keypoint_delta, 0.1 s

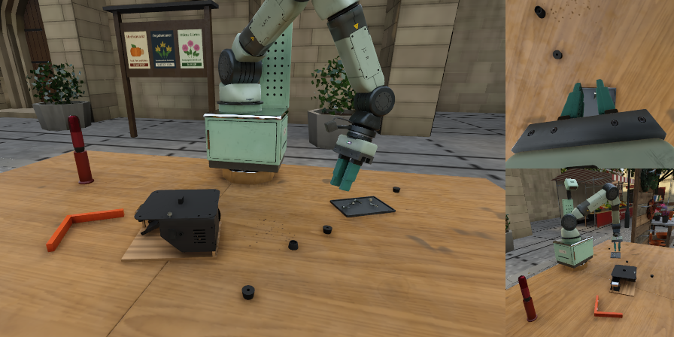R 233 268 665, -31 94 -13, -38 0 92, 26. Camera 353, 0 32 95, 100 0 0

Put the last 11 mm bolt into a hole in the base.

R509504511525504499511504492
